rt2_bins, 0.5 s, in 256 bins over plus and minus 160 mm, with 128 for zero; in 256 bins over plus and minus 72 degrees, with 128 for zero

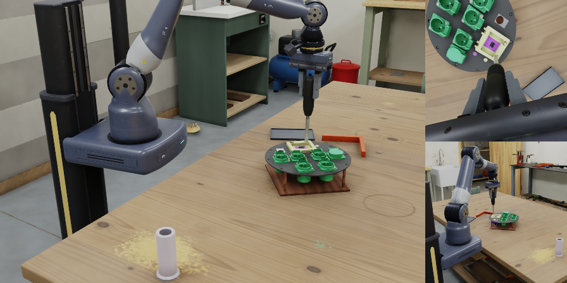R 550 165 223, 0 0 -100, -98 21 0, 31. Base. Camera 859 -1240 652, -37 85 -38, 92 39 -2

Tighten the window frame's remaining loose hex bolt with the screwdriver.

0 111 120 145 128 128 126 255 128 128 128
